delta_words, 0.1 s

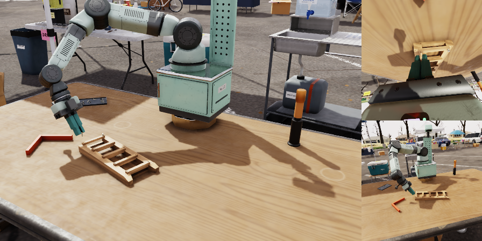R -374 541 1138, 44 85 -28, 59 -4 81, 6. Camera 616, 0 40 92, 100 0 0

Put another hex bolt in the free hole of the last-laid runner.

R right 1 down 9 near 1 tipnear 1 close 6
